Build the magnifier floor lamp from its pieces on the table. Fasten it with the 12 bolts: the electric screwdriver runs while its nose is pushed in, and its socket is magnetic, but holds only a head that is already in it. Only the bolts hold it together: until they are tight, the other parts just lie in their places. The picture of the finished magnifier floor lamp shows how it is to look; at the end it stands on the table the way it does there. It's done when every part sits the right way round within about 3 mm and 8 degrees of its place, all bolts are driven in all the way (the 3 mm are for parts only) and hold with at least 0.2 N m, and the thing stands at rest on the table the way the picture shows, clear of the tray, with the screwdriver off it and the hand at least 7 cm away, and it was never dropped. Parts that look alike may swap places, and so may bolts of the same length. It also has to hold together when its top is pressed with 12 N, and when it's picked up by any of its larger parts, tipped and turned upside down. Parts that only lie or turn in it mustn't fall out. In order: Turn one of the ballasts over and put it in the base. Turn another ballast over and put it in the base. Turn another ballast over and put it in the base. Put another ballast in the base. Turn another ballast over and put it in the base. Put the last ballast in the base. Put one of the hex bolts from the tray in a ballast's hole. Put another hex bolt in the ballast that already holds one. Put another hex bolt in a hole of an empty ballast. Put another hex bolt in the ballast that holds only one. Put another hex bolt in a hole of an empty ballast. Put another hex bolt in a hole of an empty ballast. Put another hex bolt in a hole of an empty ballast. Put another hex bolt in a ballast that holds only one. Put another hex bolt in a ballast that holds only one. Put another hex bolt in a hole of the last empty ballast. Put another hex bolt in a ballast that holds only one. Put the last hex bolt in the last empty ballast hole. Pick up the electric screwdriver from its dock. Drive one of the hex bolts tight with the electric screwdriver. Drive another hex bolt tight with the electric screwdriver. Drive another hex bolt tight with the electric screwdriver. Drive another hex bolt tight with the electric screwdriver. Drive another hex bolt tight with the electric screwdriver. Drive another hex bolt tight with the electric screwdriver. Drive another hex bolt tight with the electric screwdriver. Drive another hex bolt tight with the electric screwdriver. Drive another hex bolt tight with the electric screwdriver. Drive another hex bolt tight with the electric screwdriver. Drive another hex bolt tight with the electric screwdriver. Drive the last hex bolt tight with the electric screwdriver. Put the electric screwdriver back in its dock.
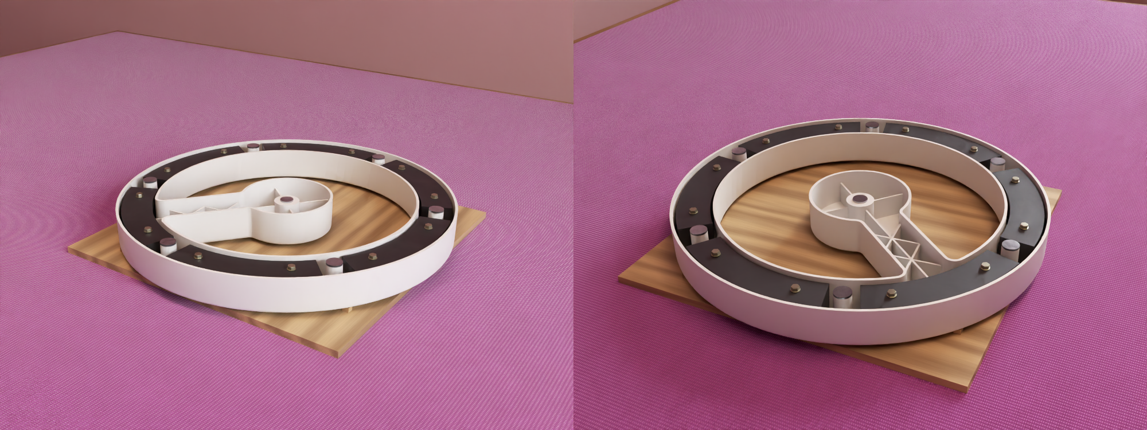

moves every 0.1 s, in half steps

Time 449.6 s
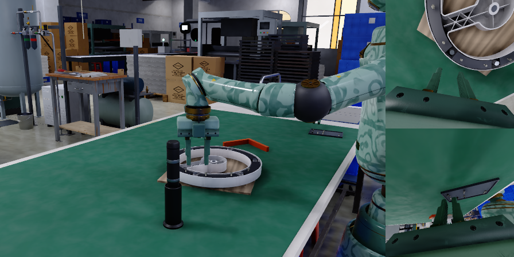C515 R656599658466571438588500452012e717542635 L508587476501600499600499505038e568535436

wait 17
R500500498
R497502494500502500500
R493506487
R486510479500504500500
R480512472500506500500
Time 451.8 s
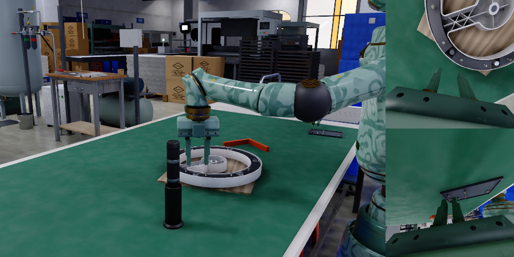C515 R655601655465571439587500451012e718543634 L508587476501600499600499505038e568535437

R480514474500506500500
R484516480500504500500
R493512489
R498508496
R502504498
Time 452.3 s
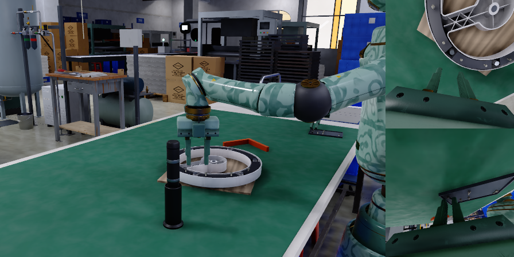C515 R651604651464571440585500448012e719546632 L507587476501600499600499505038e568535437

R506500499
R508500499
R506500499e503506494
R506500499
R506500499
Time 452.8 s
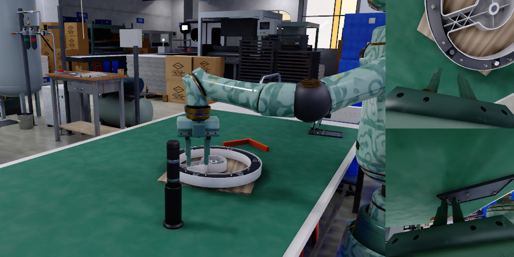C515 R653605650463571440585500448012e720547631 L507587476501600499600499505038e568535437

R504500500
R502502500
R500504500
R500504500
hold
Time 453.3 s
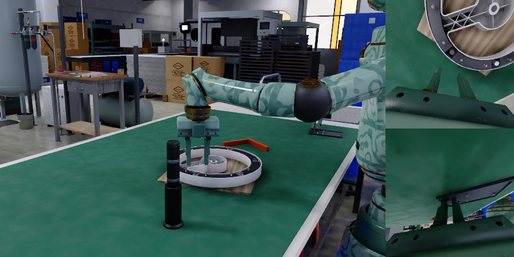C515 R653606650463571440585500448012e720547631 L508587476501600499600499505038e568535437

hold
R502502500500500500488
hold
hold
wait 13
R500492500
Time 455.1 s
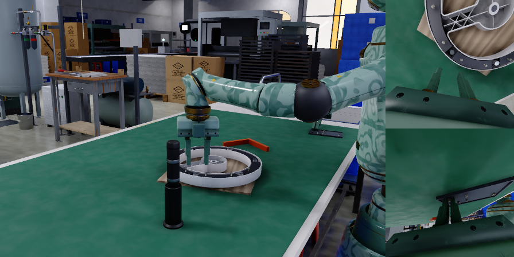C515 R653606650463571440585500448006e720547631 L508587475501600499600499505038e568535437

R500480500
R489466493504496504500
R474458482507492509500
R453468468513488513500
R436486454518484520500e495532486
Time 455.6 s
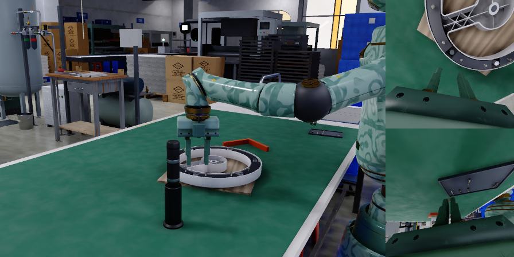C515 R647598646463572442588508453006e721546630 L508586476501600499600499505038e568535437

R427494445522480522500
R425494443524480522500
R425492445522480522500e477538490
R424492447522480522500
R425492445524480520500
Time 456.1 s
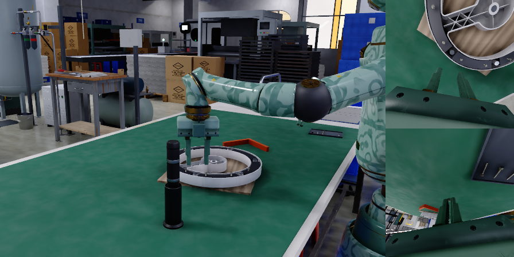C515 R628596633459576450591532473006e715556628 L508586476501600499600499505038e568535437

R427494445524480520500
R427494445524480520500e456534500
R427492445524478518500
R427490445524478518500e442532503
R422492447524478518500
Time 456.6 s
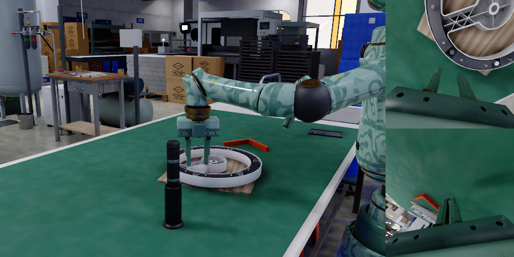C515 R606594616454579460585552504006e702564630 L507587476501600499600499505038e568535436

R423494445524478518500
R425492445525480516500e425534489
R425490445527480516500
R425492443527478516500
R425492445525478514500e412530474
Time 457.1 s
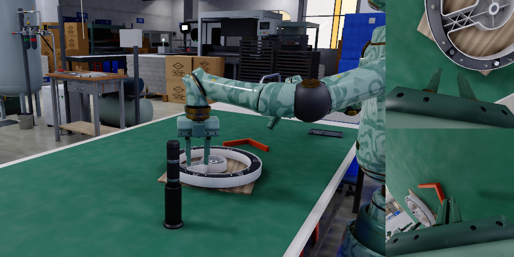C515 R585592600449580469572559535006e681572627 L508587476501600499600499505038e568535437

R425494445527478512500
R423494445527478512500
R424492447527478512500
R425492445527478512500
R423494445529476513500
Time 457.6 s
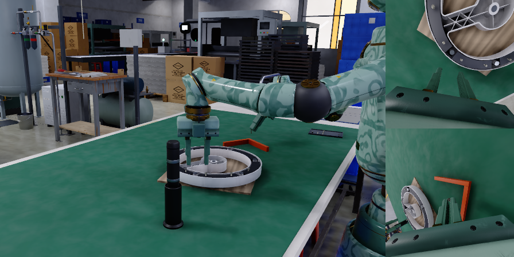C515 R563591585445581478555554563006e656576618 L508586476501600499600499505038e568535436

R425494445529478511500
R425494445527478510500
R427494445527478508500
R427494443529478509500
R427496445529478509500
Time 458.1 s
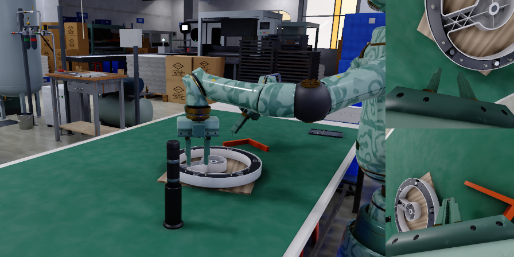C515 R544589571442580487537540584006e634573605 L507587476501600499600499505038e568535436

R428496447529478509500
R428494447529478509500
R429494445530478507500
R430492448530478507500
R432492450530478507500
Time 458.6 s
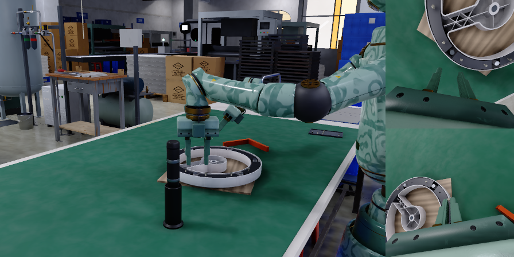C515 R522588555438578498513513598006e617563592 L507587475501600499600499505038e568535436

R446506457524482504500
R461520468518488502500
R477526484510494501500
R494524495
R500516502
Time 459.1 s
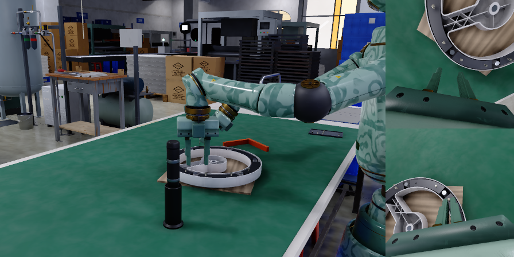C515 R512592547436577502503500600006e610556582 L507587475501600499600499505038e568535436

hold
R502500500
hold
hold
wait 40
R502500500502498500500
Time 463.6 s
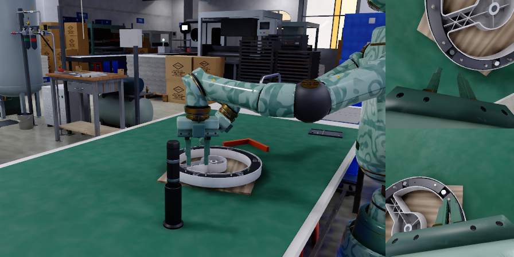C515 R512593548436577502503500600006e610556582 L507587476501600499600499505038e568535436

R502502502504498500500
R502502502508500501500
R502504502508500501500
R502504500506500501500
R502504500
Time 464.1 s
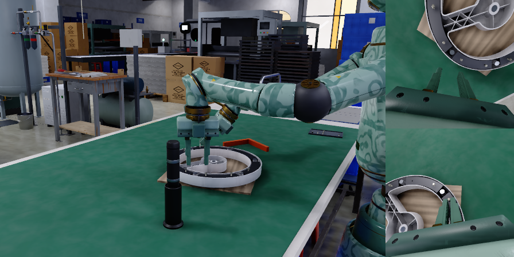C515 R513595548436577506503494600006e610556581 L507587475501600499600499505038e568535436

R500504500
R500504500
R502502500
R502502500
R500502500
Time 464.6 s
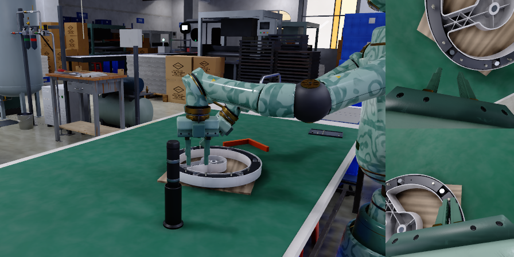C515 R513596548436576506503494600006e610556581 L507587476501600499600499505038e568535436

R500502500
R502502500
hold
hold
hold
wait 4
